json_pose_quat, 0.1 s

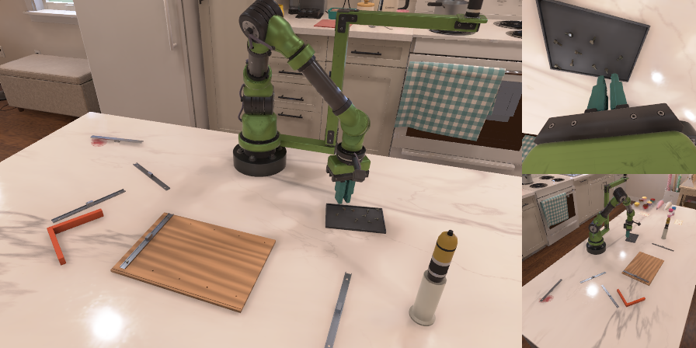R 153 286 37, -4 -3 -100, 53 -85 1, 11. Camera 988 351 632, -79 -28 -54, -33 95 -1
{"arm": {"position": [0.153, 0.286, 0.037], "rotation": [0.010, 0.961, 0.275, -0.023], "gripper": 0.011}}

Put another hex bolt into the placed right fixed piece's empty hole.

{"arm": {"position": [0.154, 0.287, 0.036], "rotation": [0.010, 0.961, 0.274, -0.023]}}
